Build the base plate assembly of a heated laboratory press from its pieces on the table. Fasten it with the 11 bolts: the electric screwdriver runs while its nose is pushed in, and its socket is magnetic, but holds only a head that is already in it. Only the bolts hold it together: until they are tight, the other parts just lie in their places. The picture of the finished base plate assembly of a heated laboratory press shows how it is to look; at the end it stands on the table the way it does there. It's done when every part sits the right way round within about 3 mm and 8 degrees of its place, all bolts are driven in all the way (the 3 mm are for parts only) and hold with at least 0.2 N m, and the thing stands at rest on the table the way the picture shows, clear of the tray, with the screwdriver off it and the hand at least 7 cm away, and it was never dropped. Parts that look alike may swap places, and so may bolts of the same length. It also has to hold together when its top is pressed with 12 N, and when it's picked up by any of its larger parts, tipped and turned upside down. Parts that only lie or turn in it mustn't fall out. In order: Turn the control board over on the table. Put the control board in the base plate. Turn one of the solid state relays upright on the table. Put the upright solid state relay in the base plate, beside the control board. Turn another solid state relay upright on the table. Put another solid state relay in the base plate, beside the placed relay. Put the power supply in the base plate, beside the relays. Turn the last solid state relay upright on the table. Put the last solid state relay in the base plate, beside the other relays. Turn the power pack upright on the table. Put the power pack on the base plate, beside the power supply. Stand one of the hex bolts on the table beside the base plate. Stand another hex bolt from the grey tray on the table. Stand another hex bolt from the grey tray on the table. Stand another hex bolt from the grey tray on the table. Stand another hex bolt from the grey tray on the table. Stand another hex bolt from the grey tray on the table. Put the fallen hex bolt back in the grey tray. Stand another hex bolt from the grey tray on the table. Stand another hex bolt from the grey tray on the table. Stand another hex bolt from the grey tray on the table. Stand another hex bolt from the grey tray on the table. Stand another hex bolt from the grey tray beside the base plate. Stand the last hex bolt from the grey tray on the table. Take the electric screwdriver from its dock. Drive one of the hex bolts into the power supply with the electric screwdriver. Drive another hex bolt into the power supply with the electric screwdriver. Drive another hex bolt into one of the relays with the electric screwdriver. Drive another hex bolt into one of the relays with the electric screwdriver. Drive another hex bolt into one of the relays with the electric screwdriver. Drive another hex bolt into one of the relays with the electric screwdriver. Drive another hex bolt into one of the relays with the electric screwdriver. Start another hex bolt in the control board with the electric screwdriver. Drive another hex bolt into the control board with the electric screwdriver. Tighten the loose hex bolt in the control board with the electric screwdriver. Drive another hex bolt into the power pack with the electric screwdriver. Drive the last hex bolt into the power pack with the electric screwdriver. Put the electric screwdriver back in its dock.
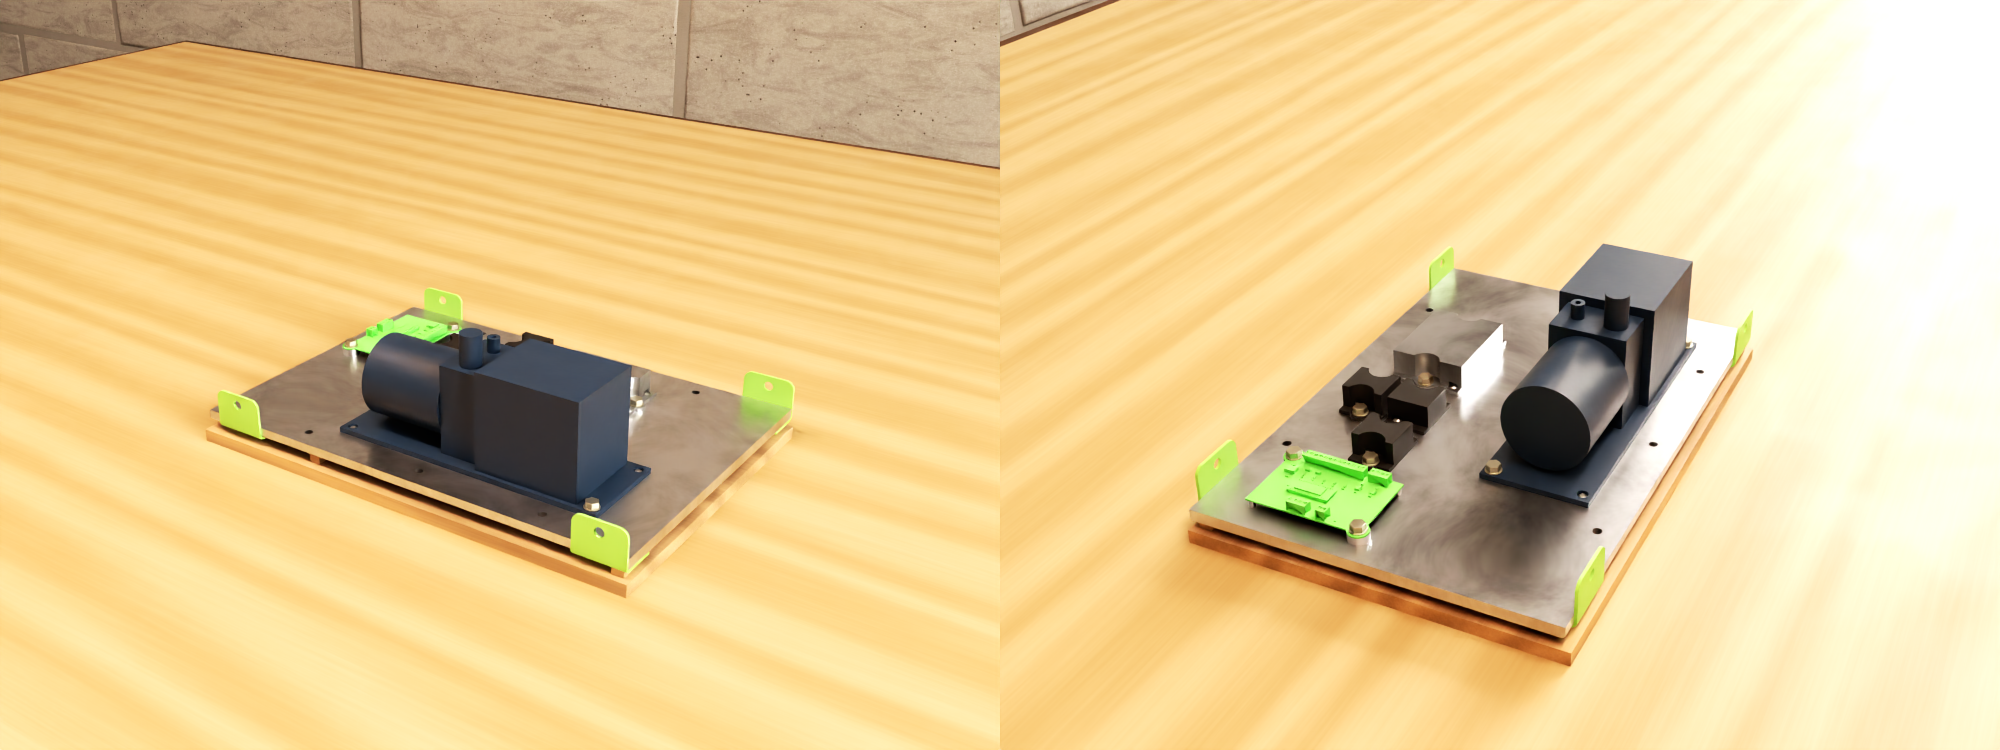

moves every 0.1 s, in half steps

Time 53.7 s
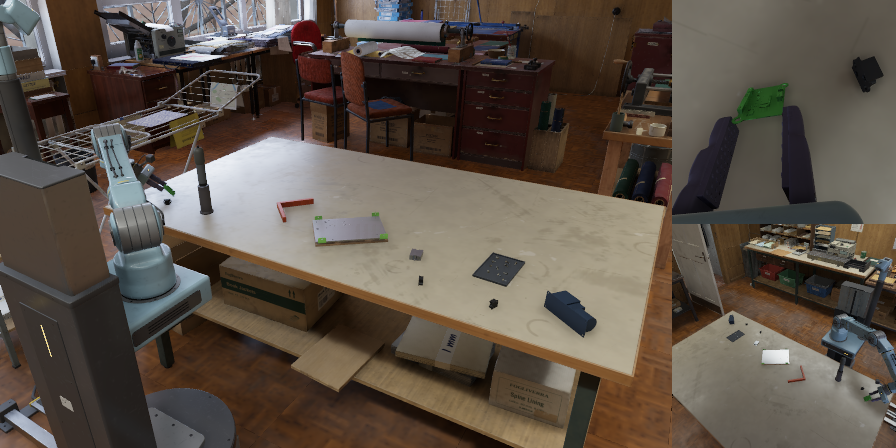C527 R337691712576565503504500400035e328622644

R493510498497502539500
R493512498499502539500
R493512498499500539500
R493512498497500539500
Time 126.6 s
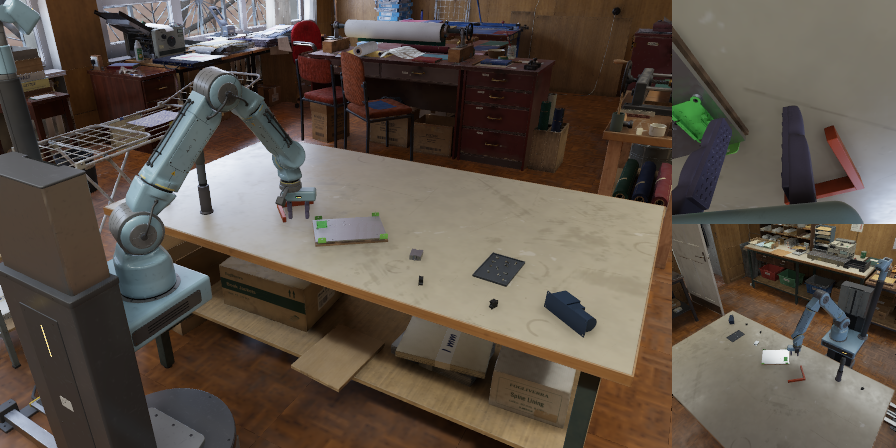C527 R460686633500600500400500507041e423575593

R407500489500520500500
R407500491500520500500
R411502494501520502500
R409502494501522502500
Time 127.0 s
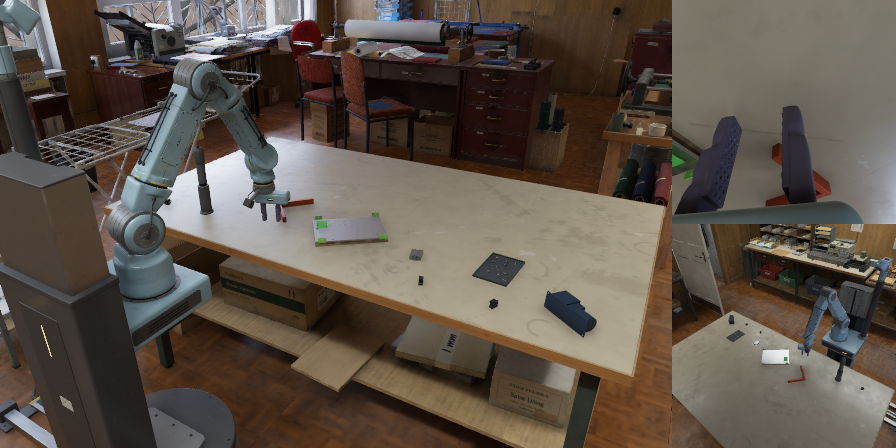C527 R439686631500600500403500522033e412569594

R408500497500522500497
R406500500498520501495
R410502503498520501500
R407502506500522500500
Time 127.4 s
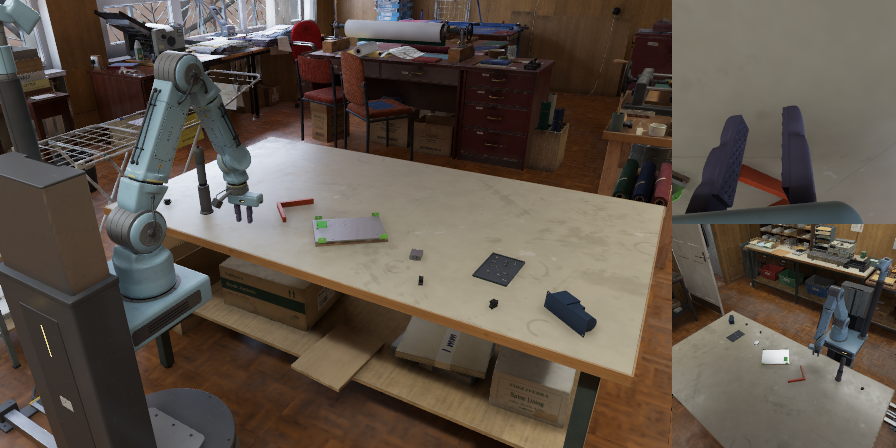C527 R419687631500600500408500538028e399565597

R408502510500524500500
R408504516500524500497
R411502524500524500500
R413502529501524502497
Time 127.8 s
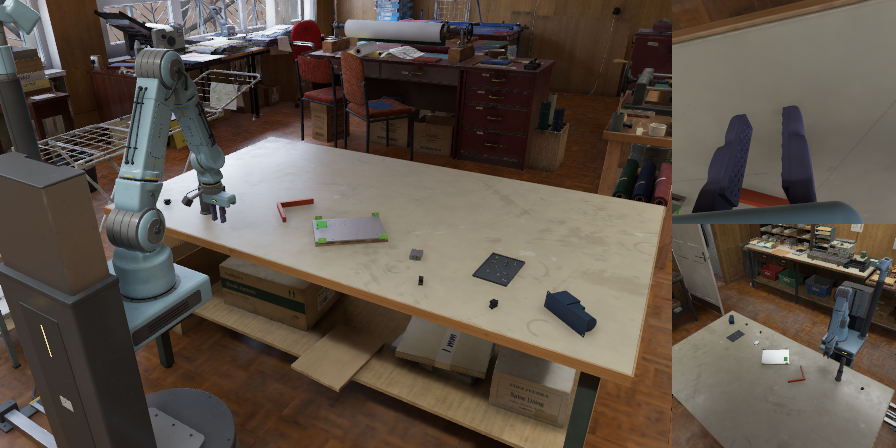C527 R399687636501600500416500555022e387563600

R416502532501526502500
R421502539500526500500
R419504548498526501500
R424504555501524502496
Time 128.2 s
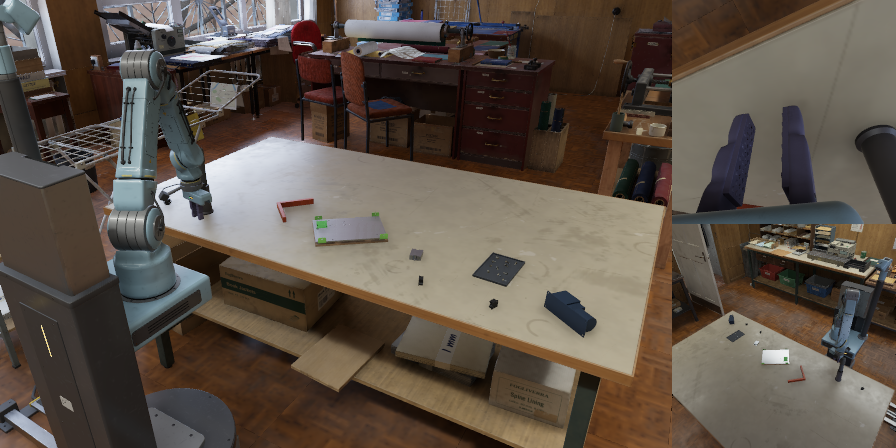C527 R381688645500600500429500570019e375564606

R430502559500524500500
R433500562500524500500
R435502568500524500500
R441502572501526502500
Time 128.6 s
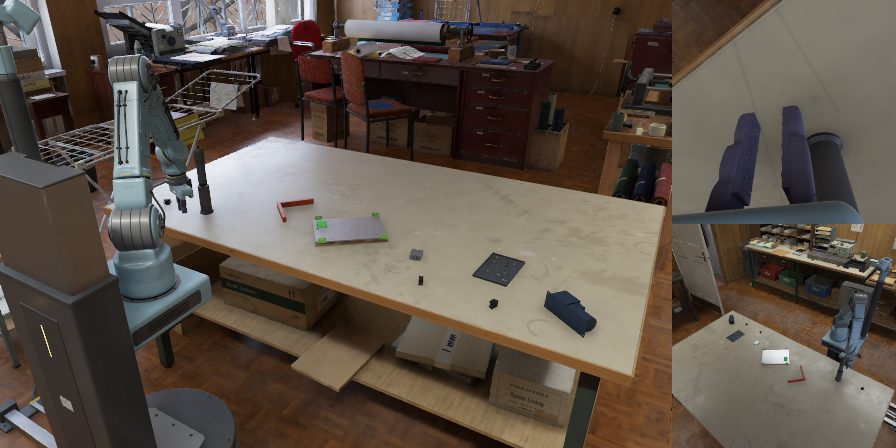C527 R367688659500600500443501582019e363569613

R443502573501524502500
R447502576500524500503
R449502578500524500500
R454502578502522499496
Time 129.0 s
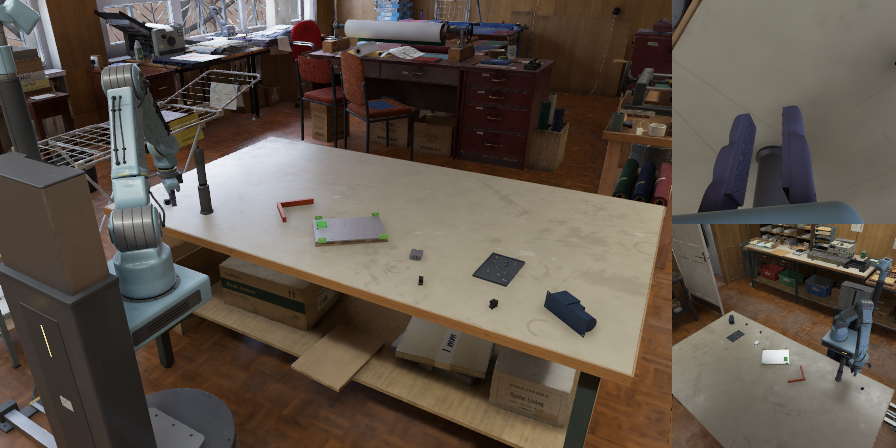C527 R355688676500600499460500591022e354576621

R456502579502522499500
R456502579500522500500
R458502579501520502500
R466502565503516501500
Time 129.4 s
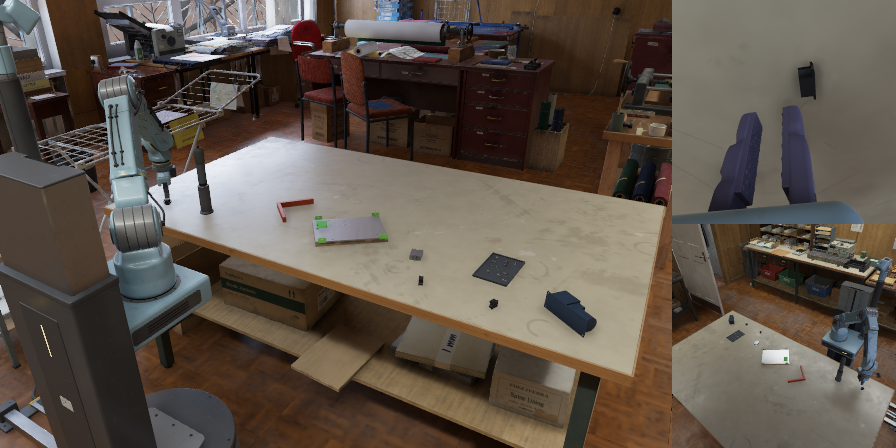C527 R346689693500600500474500597017e347585629

R478504546502512499500
R488502526500508500500
R495500510
hold
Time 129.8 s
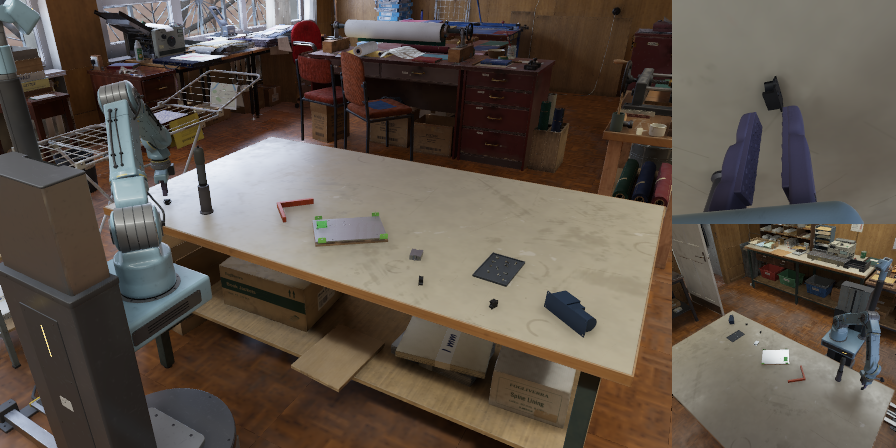C527 R344689698500600500479500598017e345590632

hold
hold
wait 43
R500504500
R500508500
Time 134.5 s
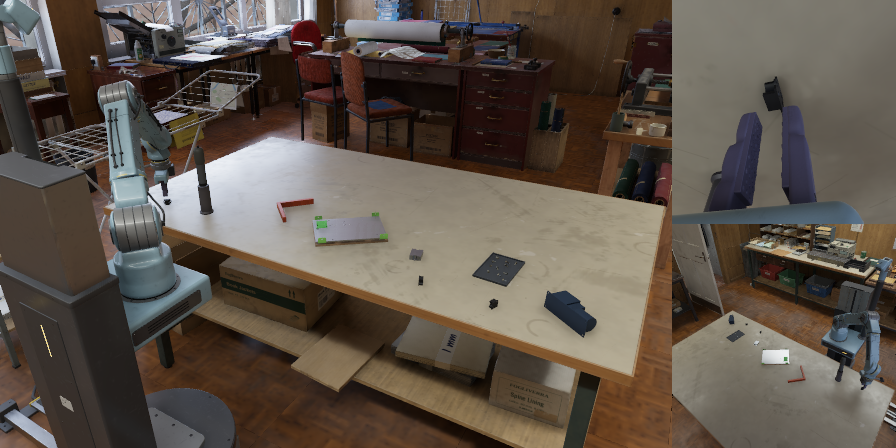C527 R344690698500600500479500598017e345590632

R502516499
R502524499502498499500
R499530498
R499530498
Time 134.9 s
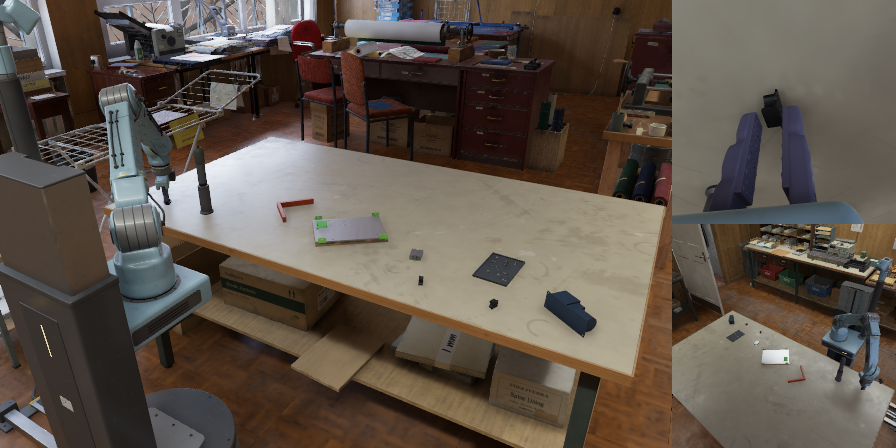C527 R344695697500600500478500598017e344592634

R502524499
R503514501
R500506500
hold
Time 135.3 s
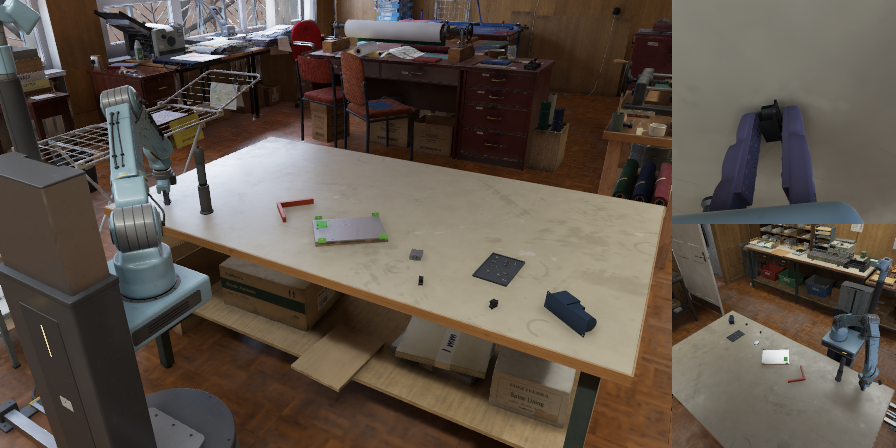C527 R344698697500600501478500598017e344594635

hold
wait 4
R500500500499500498503
hold
R499500498500500500495
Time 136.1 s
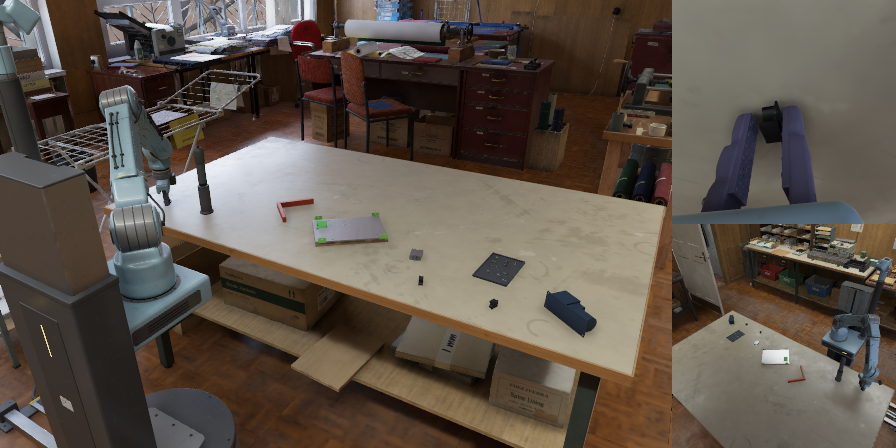C527 R344698697501600500478500598020e344594635

R501500497
R501500497
hold
hold
R499500498500500500493
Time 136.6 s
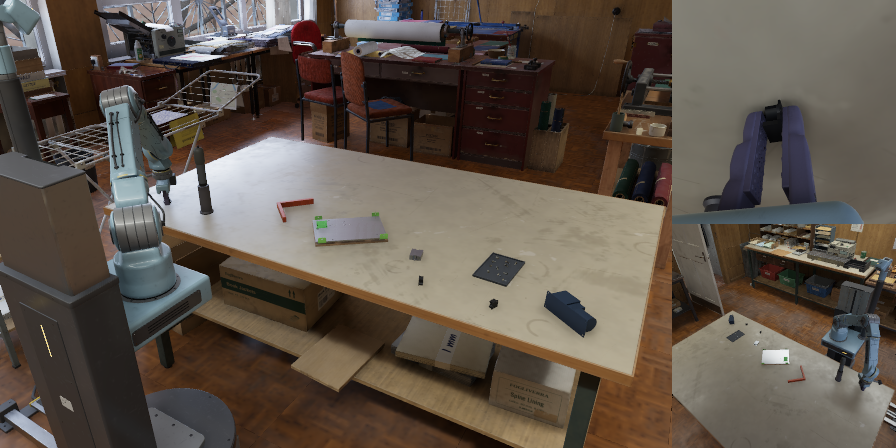C527 R344698697501600500478500598013e344594635

hold
hold
hold
hold
